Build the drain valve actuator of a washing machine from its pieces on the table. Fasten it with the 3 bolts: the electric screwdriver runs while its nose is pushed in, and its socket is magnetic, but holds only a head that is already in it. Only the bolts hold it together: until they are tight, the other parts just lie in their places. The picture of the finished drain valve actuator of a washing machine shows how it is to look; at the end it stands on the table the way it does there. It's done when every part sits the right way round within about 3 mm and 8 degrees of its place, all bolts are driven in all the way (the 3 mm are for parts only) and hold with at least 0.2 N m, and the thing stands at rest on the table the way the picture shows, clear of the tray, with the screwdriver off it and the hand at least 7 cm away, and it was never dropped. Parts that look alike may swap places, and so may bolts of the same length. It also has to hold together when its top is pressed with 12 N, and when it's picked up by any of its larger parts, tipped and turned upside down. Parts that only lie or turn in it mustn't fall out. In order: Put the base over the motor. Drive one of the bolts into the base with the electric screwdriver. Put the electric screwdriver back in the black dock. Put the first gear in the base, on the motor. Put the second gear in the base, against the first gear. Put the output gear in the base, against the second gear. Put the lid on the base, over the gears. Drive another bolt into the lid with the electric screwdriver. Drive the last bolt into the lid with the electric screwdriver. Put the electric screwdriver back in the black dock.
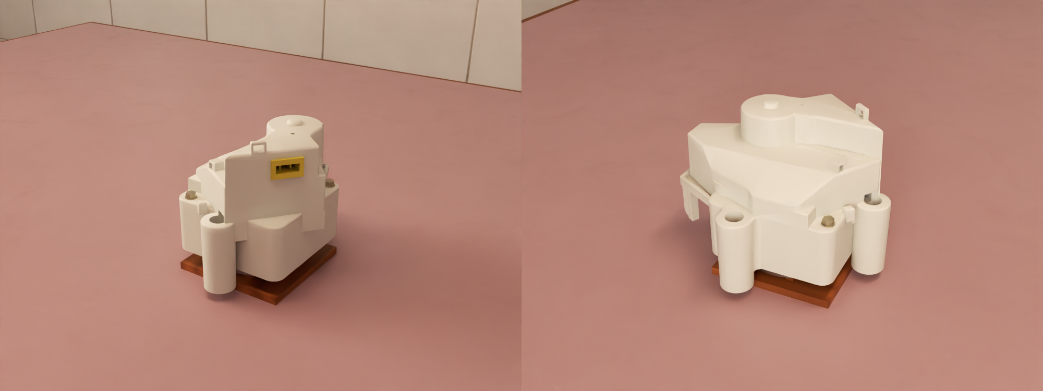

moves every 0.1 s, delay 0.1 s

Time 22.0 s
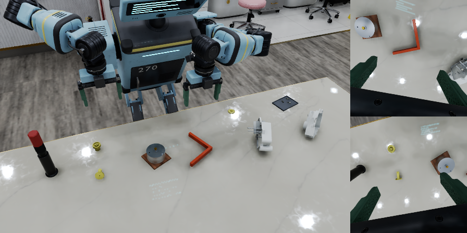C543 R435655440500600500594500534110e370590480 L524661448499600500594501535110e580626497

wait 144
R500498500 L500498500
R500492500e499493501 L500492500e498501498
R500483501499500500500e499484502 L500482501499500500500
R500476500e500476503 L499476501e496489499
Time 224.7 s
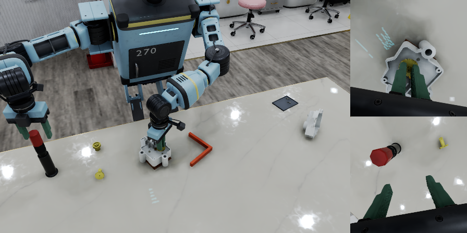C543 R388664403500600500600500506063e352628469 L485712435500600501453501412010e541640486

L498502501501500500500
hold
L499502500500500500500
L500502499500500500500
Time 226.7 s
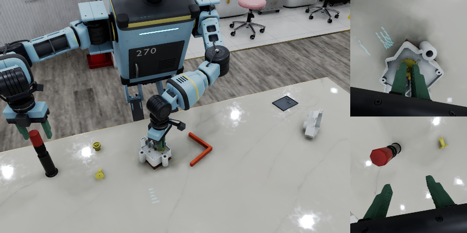C543 R388664403500600500600500506063e352628469 L485713435500600501456500410010e541641486

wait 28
L500501501
hold
hold
L500501501500501500515
L500501501500501500511
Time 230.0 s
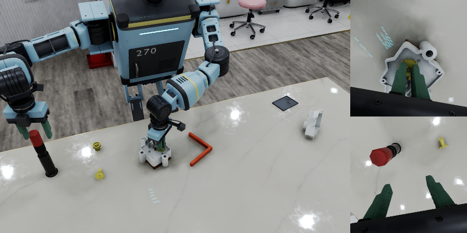C543 R388664403500600500600500506063e352628469 L485713435500600501455501411010e541641486

hold
hold
L500498500
L500496500
L500491500
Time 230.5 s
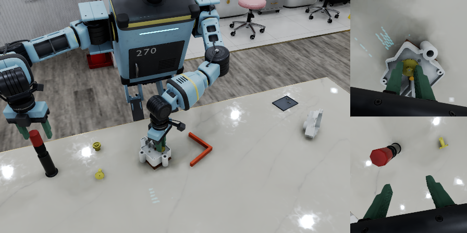C543 R388664403500600500600500506063e352628469 L485713435500600501454501411021e541641486

L500484500e501488498
L500477499
L500471499
L500473500
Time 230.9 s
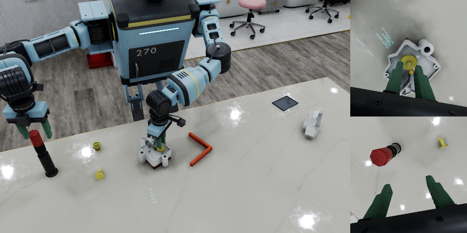C543 R388664403500600500600500506063e352628469 L485706435500600501454501411021e542636486

L500479500
L500488500
L500495500
hold
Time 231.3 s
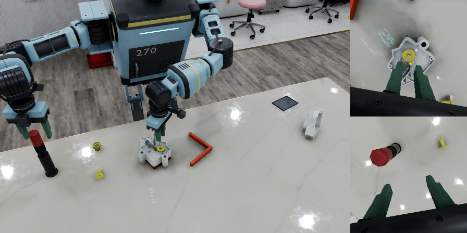C543 R388664403500600500600500506063e352628469 L485697435500600501454501411021e543631485

hold
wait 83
R500500500500500500491
R503503500 L504499501
R506508501500499500500 L510497503
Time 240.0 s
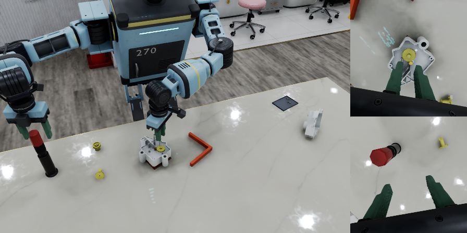C543 R388664403500600500600500506059e352628469 L485697435500600501454501411021e543631485

R512515502500497500500 L519494507
R518522502499496500500 L527491511
R523529503499496500500 L536489514
R526533504500495500500 L542488516
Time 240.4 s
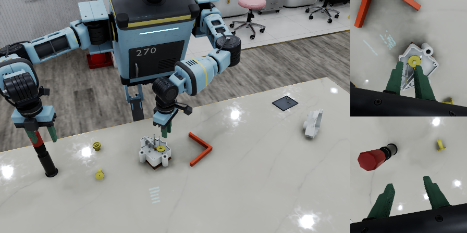C543 R393670404500600500600500510054e353630468 L493694438500600501454500411021e552629487

R528536504499495500500 L546488517
R529536503499495499500 L546489517
R530537505499494499500 L545489518
R530539506499494500500 L545488519
